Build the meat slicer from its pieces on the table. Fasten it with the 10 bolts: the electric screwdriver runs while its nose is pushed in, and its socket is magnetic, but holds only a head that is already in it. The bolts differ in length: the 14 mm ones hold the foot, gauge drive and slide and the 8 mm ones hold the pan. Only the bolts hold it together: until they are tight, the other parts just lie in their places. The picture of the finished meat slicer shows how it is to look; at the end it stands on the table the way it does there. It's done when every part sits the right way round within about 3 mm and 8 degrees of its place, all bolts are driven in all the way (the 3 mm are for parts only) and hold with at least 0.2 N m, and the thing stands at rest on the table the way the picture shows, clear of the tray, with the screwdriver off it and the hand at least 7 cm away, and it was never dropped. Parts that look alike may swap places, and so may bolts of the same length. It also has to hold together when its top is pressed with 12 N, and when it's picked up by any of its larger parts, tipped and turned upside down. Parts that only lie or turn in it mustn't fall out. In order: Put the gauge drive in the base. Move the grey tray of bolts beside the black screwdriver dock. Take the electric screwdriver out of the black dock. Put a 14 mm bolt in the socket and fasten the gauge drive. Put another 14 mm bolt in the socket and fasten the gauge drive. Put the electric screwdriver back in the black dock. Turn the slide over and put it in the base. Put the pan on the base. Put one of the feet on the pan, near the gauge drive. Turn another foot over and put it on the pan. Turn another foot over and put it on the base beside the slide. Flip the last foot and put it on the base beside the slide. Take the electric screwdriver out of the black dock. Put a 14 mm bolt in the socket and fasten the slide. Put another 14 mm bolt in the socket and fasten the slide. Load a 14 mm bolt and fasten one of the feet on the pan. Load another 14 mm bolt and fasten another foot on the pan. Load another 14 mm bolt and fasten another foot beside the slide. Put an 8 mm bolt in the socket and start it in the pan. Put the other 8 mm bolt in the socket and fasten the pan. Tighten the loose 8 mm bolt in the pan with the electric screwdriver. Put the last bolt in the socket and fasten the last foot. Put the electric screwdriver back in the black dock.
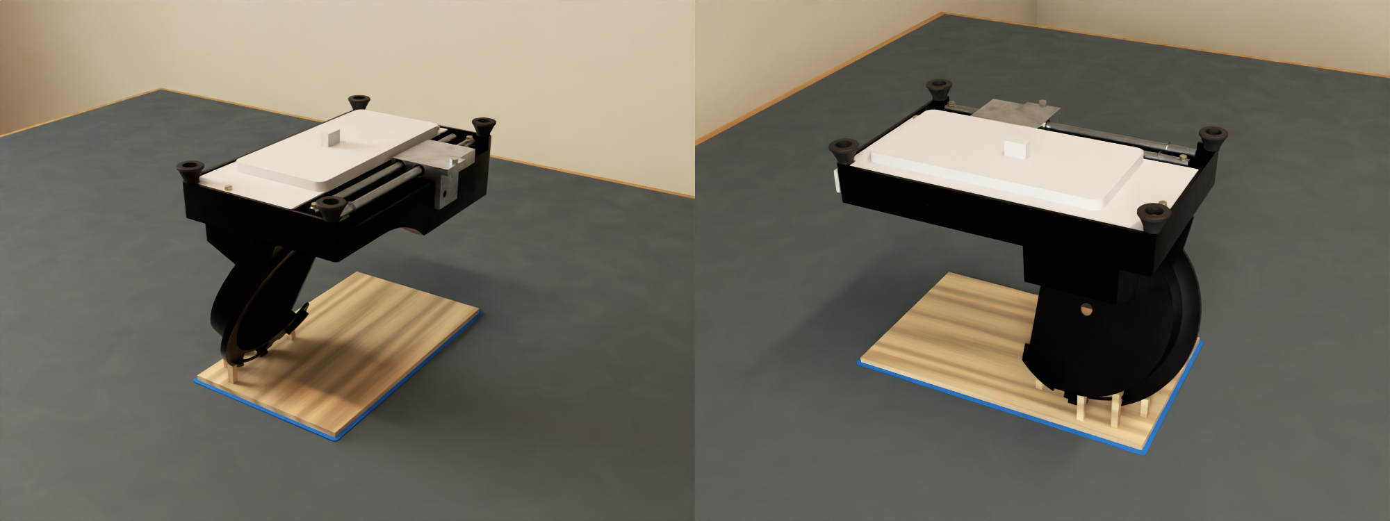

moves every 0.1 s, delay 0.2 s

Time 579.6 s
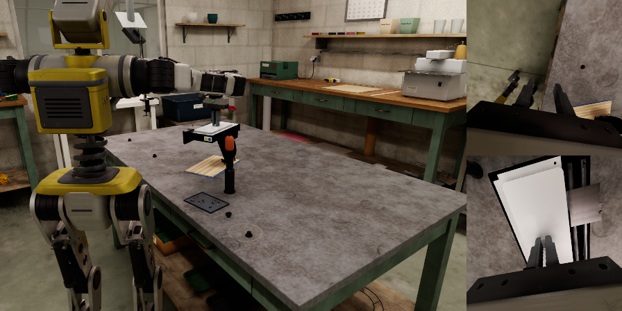C520 R483600629500600500413500548007e503545560 L360584636500600499583501556038e315534580

R500500500
hold
R500498500
R500495500
R500487500500500500503
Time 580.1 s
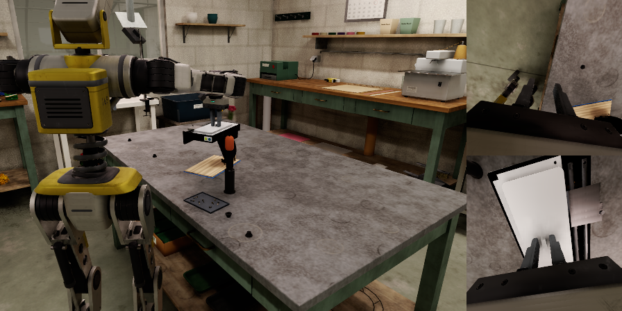C520 R483601629500600500413500548021e503545559 L360584636500600499583501556038e315534580

R500475500500500500503
R500468500500500500496
R500468500
R500475500
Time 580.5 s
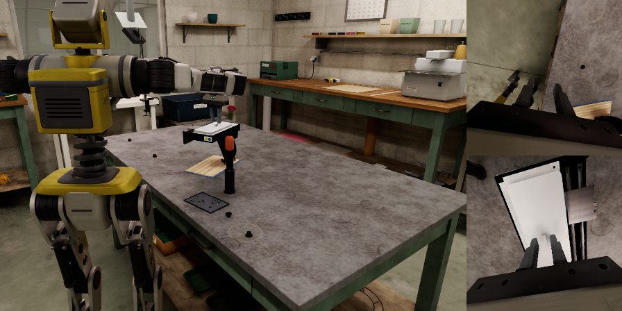C520 R483594629500600500412500548024e503543560 L360584636500600499583501556038e315534580

R500488500
hold
R500500500
R500500500
